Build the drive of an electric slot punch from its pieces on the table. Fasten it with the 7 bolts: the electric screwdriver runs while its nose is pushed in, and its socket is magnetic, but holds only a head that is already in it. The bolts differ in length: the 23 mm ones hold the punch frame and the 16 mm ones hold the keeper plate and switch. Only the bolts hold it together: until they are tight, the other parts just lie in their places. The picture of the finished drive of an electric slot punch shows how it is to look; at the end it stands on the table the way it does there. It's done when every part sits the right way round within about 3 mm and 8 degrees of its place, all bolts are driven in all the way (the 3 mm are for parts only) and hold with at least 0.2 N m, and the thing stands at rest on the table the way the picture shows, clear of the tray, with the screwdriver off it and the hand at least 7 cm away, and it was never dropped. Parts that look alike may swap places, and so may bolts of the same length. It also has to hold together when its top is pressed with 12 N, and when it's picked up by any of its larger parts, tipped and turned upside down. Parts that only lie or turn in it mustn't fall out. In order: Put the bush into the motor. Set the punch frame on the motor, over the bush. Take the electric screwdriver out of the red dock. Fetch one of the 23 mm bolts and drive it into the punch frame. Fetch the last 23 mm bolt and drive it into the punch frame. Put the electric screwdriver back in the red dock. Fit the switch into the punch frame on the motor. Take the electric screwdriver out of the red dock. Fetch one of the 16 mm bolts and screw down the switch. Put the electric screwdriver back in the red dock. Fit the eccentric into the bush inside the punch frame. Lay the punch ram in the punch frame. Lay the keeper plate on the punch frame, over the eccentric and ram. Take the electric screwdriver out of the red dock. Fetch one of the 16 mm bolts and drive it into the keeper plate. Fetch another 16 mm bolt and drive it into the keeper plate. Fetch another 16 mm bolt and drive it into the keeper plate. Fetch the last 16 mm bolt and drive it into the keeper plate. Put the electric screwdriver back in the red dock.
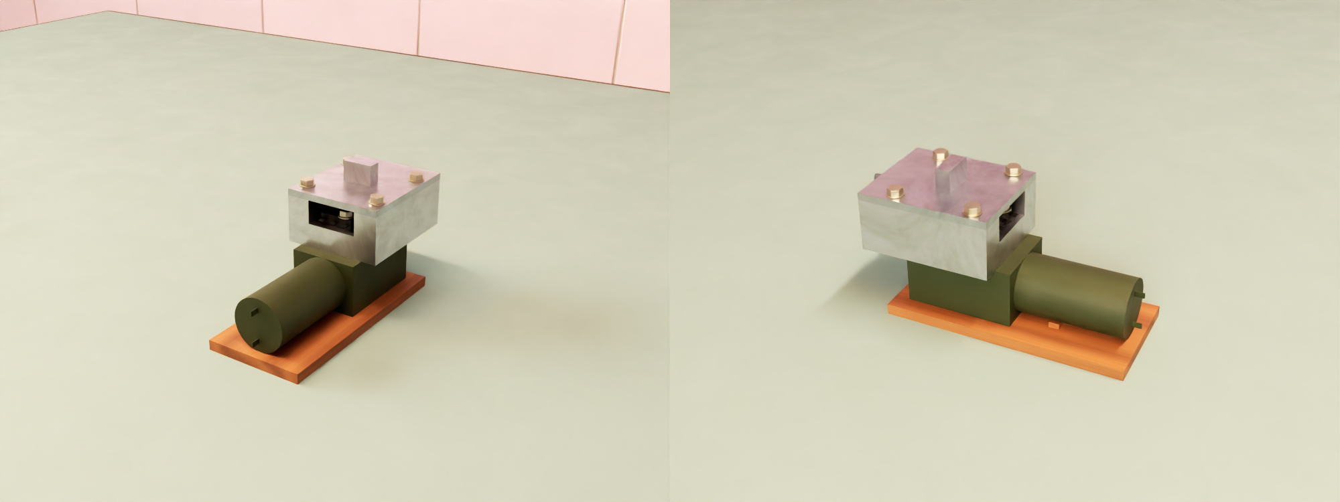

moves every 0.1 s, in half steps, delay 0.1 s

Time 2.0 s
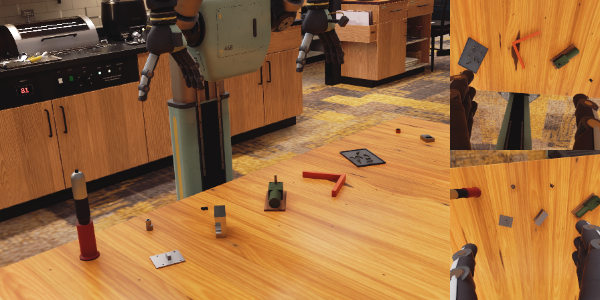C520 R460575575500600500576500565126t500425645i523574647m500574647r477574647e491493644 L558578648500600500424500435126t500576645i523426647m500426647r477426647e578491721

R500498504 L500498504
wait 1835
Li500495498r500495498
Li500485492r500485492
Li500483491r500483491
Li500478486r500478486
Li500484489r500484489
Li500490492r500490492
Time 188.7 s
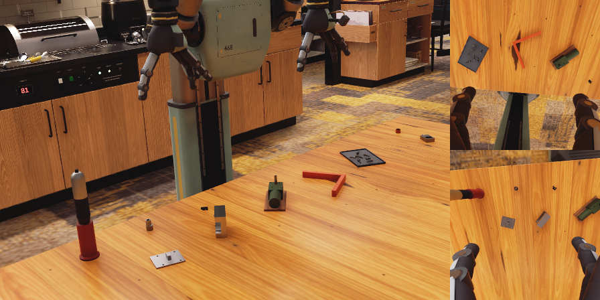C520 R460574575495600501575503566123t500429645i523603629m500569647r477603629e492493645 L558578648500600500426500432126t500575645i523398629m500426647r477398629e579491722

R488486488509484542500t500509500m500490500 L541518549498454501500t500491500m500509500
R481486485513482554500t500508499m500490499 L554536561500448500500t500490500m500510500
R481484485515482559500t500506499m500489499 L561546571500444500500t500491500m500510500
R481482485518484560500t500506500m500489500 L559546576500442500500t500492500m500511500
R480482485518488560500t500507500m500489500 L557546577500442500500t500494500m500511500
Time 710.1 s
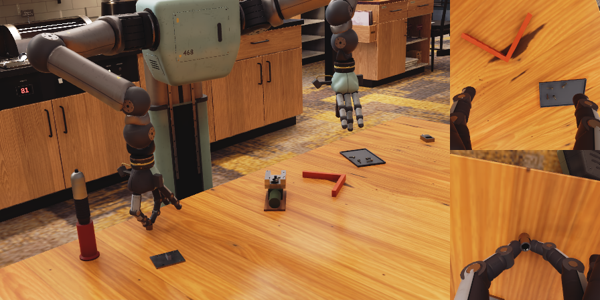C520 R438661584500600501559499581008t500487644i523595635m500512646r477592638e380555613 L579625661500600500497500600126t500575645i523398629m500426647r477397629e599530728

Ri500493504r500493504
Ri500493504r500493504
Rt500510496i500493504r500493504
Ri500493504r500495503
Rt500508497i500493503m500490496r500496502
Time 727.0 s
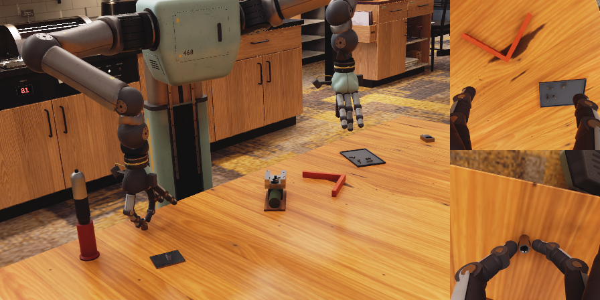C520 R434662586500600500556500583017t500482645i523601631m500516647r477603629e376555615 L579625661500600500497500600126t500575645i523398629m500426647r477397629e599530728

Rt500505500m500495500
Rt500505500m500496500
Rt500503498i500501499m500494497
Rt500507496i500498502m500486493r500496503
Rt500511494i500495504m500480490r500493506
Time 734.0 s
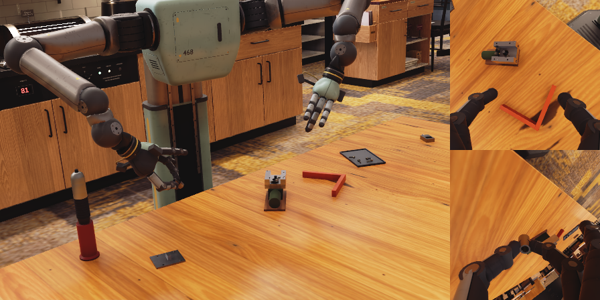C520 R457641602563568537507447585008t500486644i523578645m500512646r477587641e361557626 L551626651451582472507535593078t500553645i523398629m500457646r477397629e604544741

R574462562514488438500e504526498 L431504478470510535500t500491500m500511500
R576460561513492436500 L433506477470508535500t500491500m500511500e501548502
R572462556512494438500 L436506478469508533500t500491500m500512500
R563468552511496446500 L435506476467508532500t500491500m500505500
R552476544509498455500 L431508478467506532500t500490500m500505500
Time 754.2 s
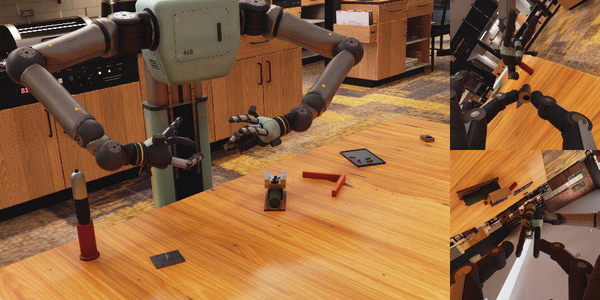C520 R469626608584521550463456581030t500476645i523602629m500523647r477602629e361564627 L496628627415515450483582555012t500515644i523423645m500486646r477419644e594585723

R479528410459494544500 L543508501543496450500
R482532409460494546500 L543510501541494451500
R486536407460492546500 L540508500541492451500m500523490
R486540407460490546500e590452452 L540508500541492451500e470408430
R485540405462490545500 L540508500540490449500
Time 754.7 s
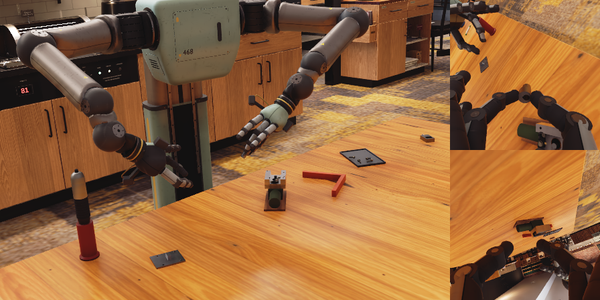C520 R463636583563568538472475593030t500475645i523602629m500523647r477602629e373553617 L508632627436567463510555583012t500515644i523423645m500486646r477419644e597560714

R484536403463488547500e602476459 L540510500539490448500t500486494
R484536408464488549500 L538510500537490449500e423428411
R484538408464488549500e616506468 L537512498535488448500
R485538409466488545500e619528476 L532516498530488452500
R485546423472488543500 L525526501526490458500
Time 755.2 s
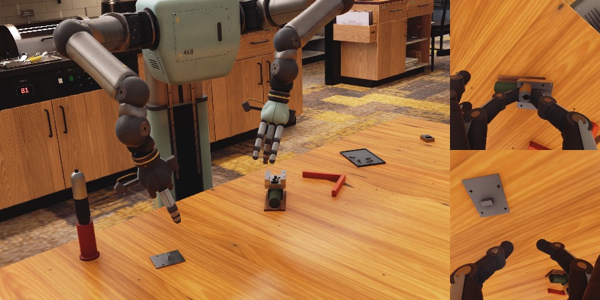C520 R457647556524596515467494594030t500475645i523602629m500523647r477602629e400546607 L520636626480597487517517597012t500515644i523423645m500486646r477419644e580538692

R494542441477490536500e606542493 L517528503519494471500
R499538461484494526500 L508528503510496484500
R500530482489496514500 L504524505
R503514496494498505500 L500514504501500497500
R500510504e519522502 L498510505
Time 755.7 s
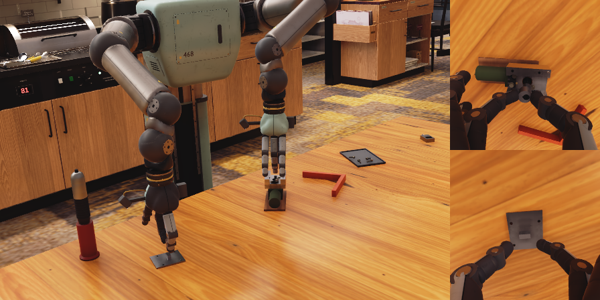C520 R454657542500600500462500592030t500475645i523602629m500523647r477602629e422555605 L524644626499600499514502599012t500515644i523423645m500486646r477419644e566538681

hold
Lm500523489
hold
hold
hold
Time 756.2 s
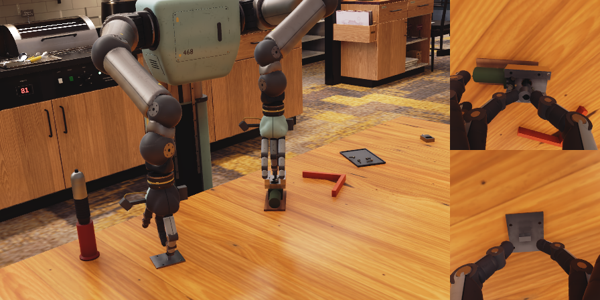C520 R454658542500600500462500592030t500475645i523602629m500523647r477602629e423557605 L524645627499600499515501599012t500515644i523423645m500486646r477419644e565538680

hold
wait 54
L501498502498496501500
L502500504494492501500
L502502504494492501500m500524488
L502504504
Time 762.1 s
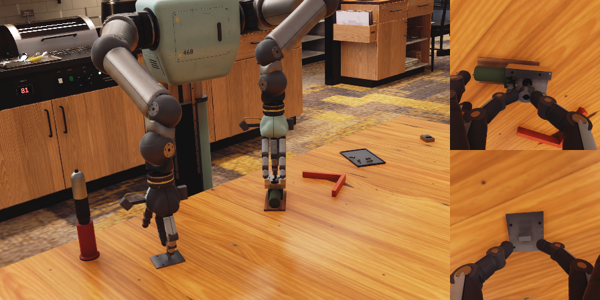C520 R454658542500600500462500592030t500475645i523602629m500523647r477602629e423557605 L524645627499600497512503599012t500515644i523423645m500486646r477419644e566539681

L501506502
L499508503
L499506503
L501506502
L501506502
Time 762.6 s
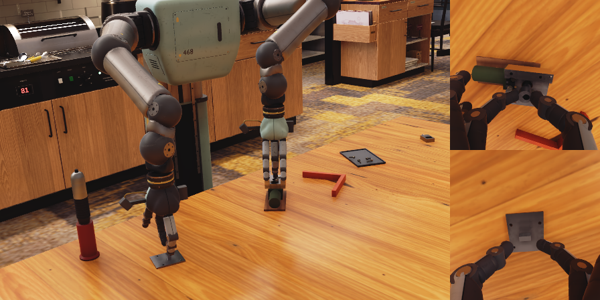C520 R454658542500600500462500592030t500475645i523602629m500523647r477602629e423557605 L524647627499600496510504599012t500515644i523423645m500486646r477419644e567540681

L499508503
L499508503
L501508502
hold
L499500503
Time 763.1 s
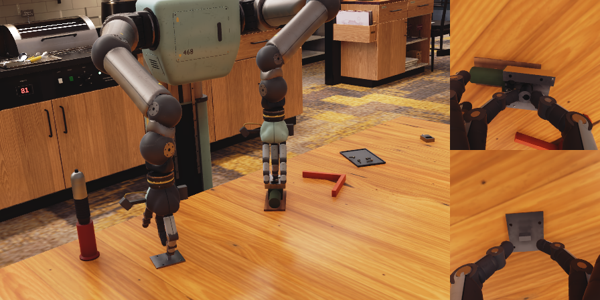C520 R454658543500600500462500592030t500475645i523602629m500523647r477602629e423557605 L524649627499600496510504599012t500515644i523423645m500486646r477419644e566542680

hold
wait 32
Lt500490496m500517492
Lt500497499m500505498
Lt500501500m500499500
hold
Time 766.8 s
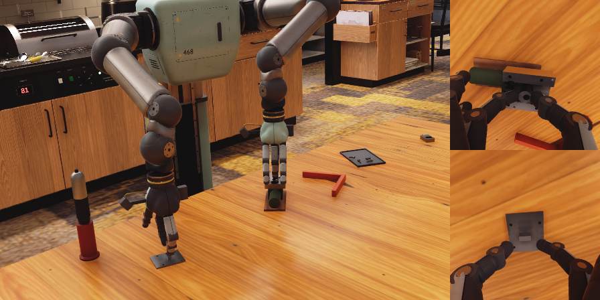C520 R454658542500600500462500592030t500475645i523602629m500523647r477602629e423557605 L524649627499600496510504599013t500516644i523423645m500486646r477419644e566542680

Lt500501500
Lm500499500
Lt500501500i500497499r500497499
L502496504m500499500
L500490504
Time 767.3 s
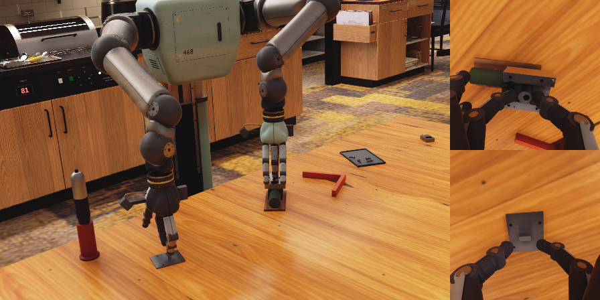C520 R454658542500600500462500592030t500475645i523602629m500523647r477602629e423557605 L524649627499600496510504599017t500518645i523422645m500483647r477418644e566542680

L500480504i500496498r500497498
L501472502i500488493r500495497
L501470502t500501500i500486492m500499500r500488491
L502474504i500487492r500489492
L502482504i500490493
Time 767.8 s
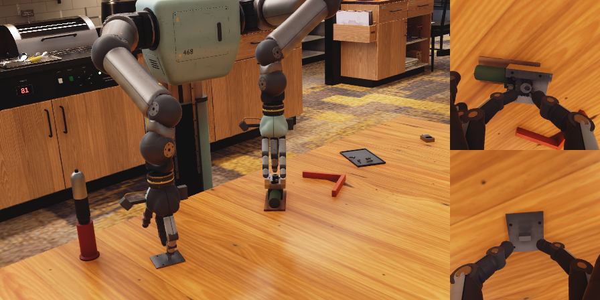C520 R454658543500600500462500592030t500475645i523602629m500523647r477602629e423557605 L524644627499600496510505599018t500519645i523410639m500483647r477412641e567539681

L501488502i500492494r500487490
Li500494495
hold
Lr500496496
Li500498498r500497497
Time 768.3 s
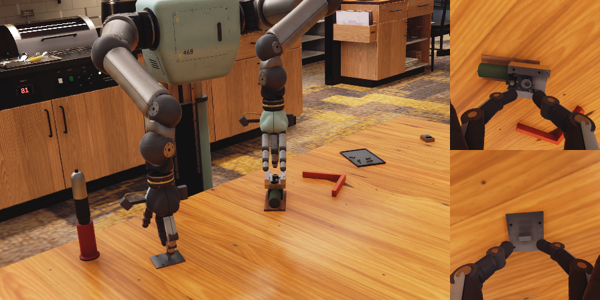C520 R454658542500600500462500592030t500475645i523602629m500523647r477602629e423557605 L524642627499600496510504599019t500519645i523399631m500482647r477399631e567538682

Li500498498r500497497
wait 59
Lt500502501m500498501
Lt500513504m500487503
Lt500530506m500468505
Lt500545502m500455501r500497498
Lt500543497m500458496
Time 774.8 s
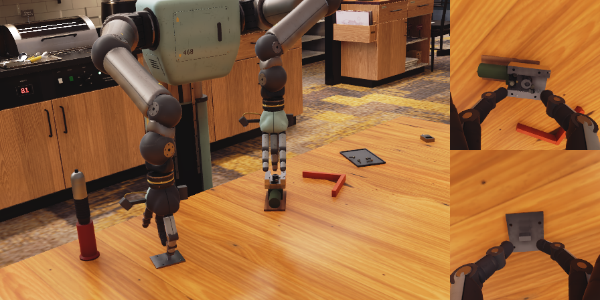C520 R454658542500600500462500592030t500475645i523602629m500523647r477602629e423557605 L524642627499600496510504599058t500537650i523399631m500461652r477400631e567538682

hold
Lt500517495
Lt500509497
hold
hold
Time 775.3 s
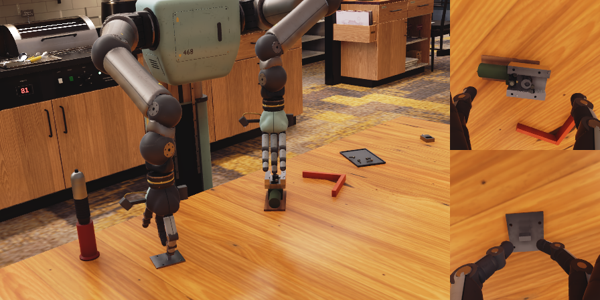C520 R454658542500600500462500592030t500475645i523602629m500523647r477602629e423557605 L524642627499600496510504599126t500574646i523399631m500427647r477397629e567538682

hold
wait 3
L502496504
L504492505500502500500
L512490510499506498500t500497500i500498498m500502500e503486505
L526488521499512498500t500494500m500506500
